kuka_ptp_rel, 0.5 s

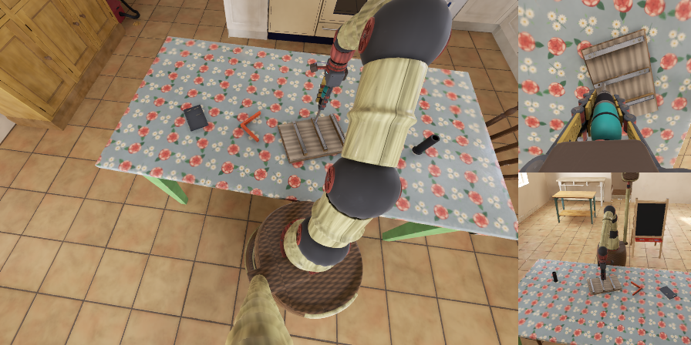R joints 30 18 26 83 1 54 81, 558 -298 935, -1 1 -100, -94 35 2, 34. Torso joints 155. Base. Camera 34 169 1623, 38 -13 -92, -31 -95 0

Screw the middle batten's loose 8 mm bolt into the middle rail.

PTP_REL {A1 -0.08, A2 0.19, A3 0.13, A4 -0.01, A5 0.00, A6 -0.29, A7 0.08}
GRIP(0.0)
